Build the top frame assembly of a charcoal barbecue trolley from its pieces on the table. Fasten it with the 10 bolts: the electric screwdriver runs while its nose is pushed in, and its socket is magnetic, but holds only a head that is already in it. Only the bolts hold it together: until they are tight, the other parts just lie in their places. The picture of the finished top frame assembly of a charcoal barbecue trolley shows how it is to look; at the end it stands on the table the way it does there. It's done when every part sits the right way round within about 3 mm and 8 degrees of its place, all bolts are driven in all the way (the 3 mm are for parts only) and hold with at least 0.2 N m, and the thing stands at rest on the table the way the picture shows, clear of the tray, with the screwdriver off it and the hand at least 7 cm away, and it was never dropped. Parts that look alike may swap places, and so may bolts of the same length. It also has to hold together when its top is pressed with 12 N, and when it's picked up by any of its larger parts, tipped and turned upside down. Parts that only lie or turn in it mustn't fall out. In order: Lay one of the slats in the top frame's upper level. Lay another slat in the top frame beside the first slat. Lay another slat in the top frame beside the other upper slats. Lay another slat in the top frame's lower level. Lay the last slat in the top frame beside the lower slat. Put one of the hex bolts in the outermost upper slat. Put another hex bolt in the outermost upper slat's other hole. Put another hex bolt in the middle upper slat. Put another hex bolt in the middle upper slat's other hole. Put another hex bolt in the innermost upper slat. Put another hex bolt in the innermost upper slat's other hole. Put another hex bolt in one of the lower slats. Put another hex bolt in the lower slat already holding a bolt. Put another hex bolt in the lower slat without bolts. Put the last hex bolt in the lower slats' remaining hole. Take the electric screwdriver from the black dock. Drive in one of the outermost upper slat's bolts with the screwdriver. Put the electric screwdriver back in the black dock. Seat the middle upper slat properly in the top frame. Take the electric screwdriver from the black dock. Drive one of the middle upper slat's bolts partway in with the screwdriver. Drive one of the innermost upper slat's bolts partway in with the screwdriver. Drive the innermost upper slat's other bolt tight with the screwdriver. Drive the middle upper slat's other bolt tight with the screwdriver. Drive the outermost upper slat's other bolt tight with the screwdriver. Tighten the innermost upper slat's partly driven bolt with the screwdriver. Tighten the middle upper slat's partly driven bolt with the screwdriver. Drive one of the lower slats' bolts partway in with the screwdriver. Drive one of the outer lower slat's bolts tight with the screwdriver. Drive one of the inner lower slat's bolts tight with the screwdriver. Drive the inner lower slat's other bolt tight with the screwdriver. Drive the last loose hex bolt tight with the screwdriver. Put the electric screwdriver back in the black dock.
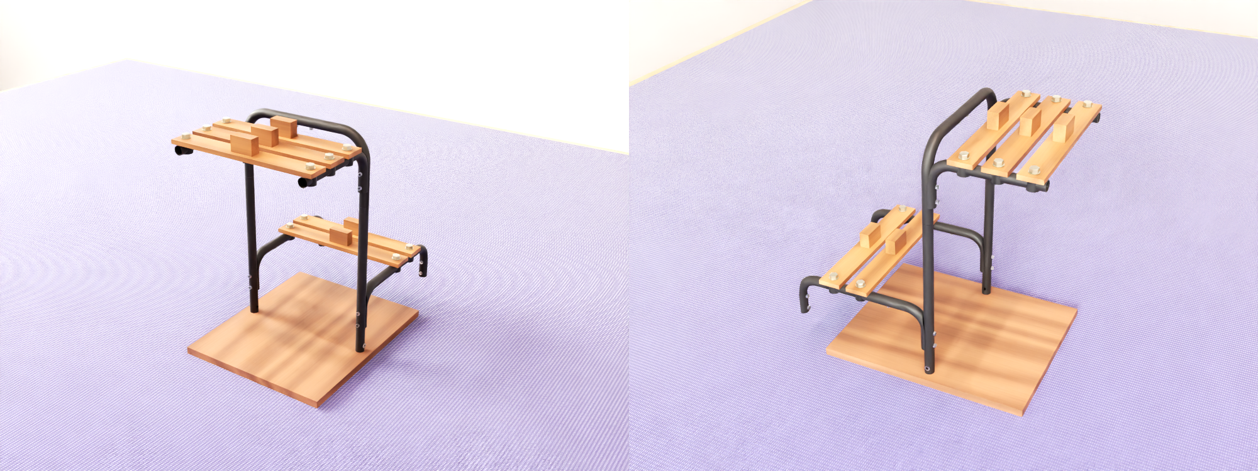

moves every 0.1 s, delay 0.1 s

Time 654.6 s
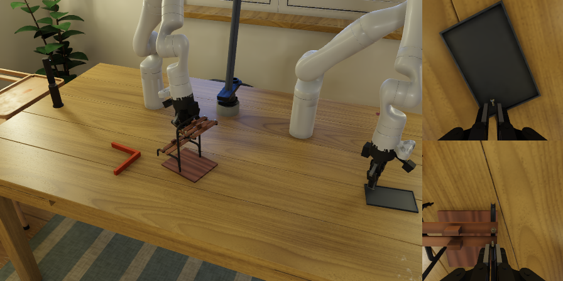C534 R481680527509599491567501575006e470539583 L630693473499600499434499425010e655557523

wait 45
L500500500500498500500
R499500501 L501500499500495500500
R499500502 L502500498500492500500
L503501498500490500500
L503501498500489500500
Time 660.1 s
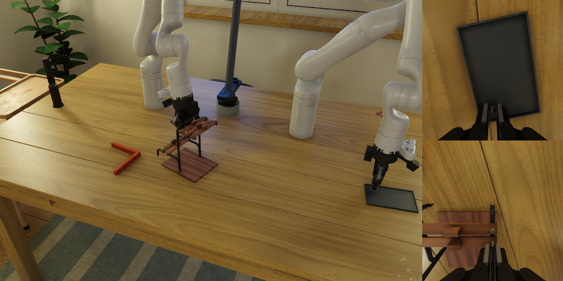C534 R481680527509599491567501575006e470539583 L632695472499600499453499412010e654557521

L500504500
hold
hold
hold
hold
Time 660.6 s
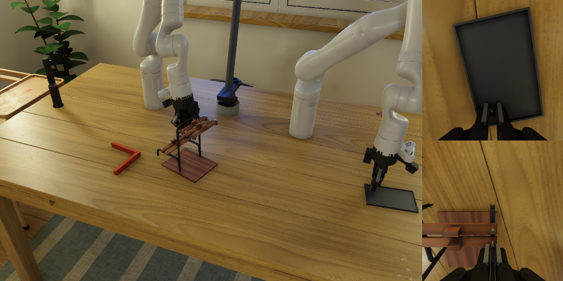C534 R481680527509599491567501575006e470539583 L632696472499600499453499412010e654558520

hold
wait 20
L500500500500500500490
R500501500
R500504500500500499500
R500504500
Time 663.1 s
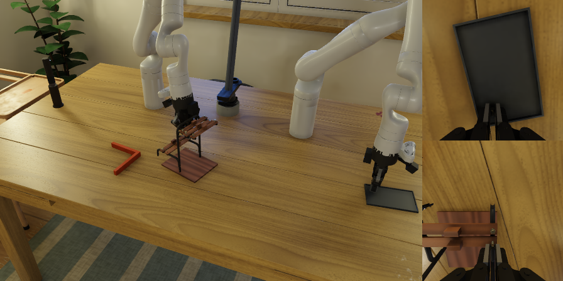C534 R481681527509599491567501575006e470539583 L632696472499600499453499412006e654558520

hold
L501499499
L503498497
L505499495
L505502495
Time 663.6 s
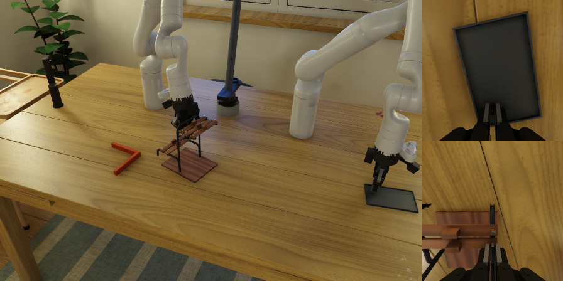C534 R481681527510599491567500575006e469539582 L633695471499600499452499412006e654558520

hold
L501501499500500499515
L500500499500500500505
L500500500500500500500
hold
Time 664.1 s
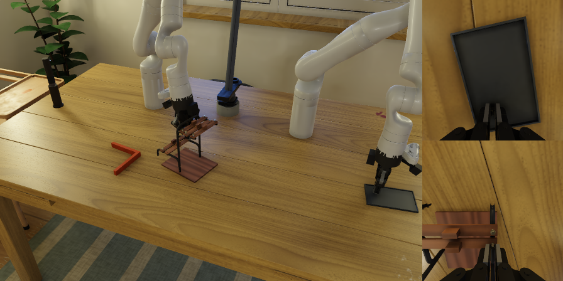C534 R481681527510599491567500575006e469539582 L634696469499600499452499412006e655559520

hold
hold
hold
hold
hold
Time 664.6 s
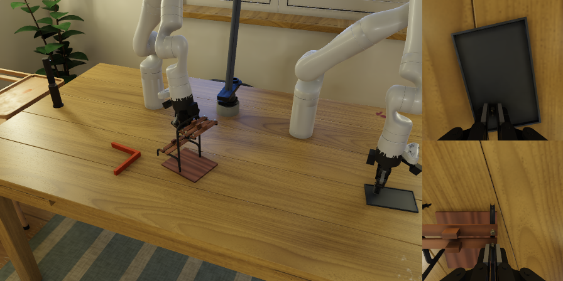C534 R481681527510599491567500575006e469539582 L634696470499600499453499412011e655559520

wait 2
L498500500
L496499502
L493498503
L493498504
L494499503
hold
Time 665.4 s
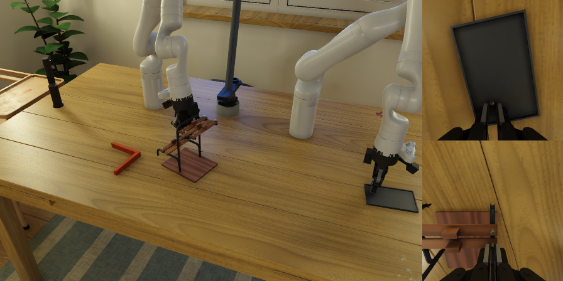C534 R481681527510599491567500575006e469539582 L631695471499600499453499412011e654557520

hold
hold
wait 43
R500501500500500500514
R500501500500500500508 L500501500
L500501500500502500500
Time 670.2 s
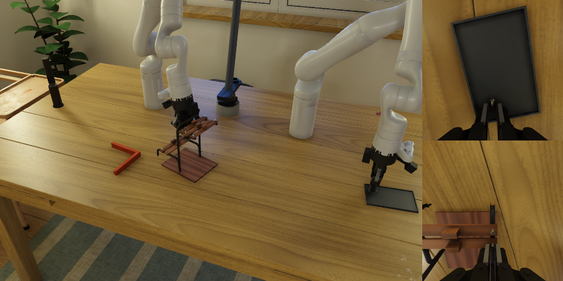C534 R481681527510599491567500575006e469539582 L631695471499600499453499412011e653557520

L500502501
L500503500
L500503500
hold
hold
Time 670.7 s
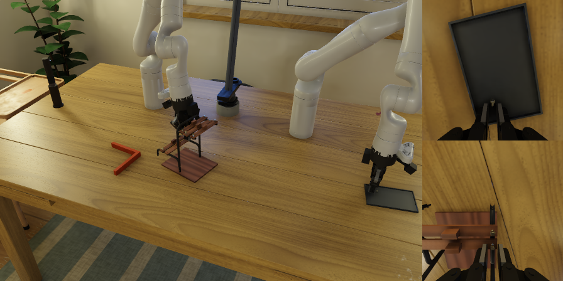C534 R481682527510599491567500575014e469539582 L631696471499600499451499413011e654558519

hold
hold
hold
hold
hold
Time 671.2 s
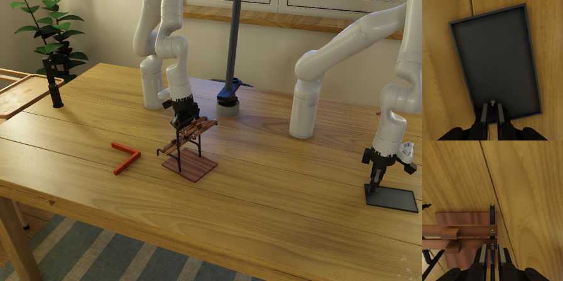C534 R481682527510599491567500575014e470539582 L631696471499600499451499413011e654558519

hold
hold
hold
hold
hold
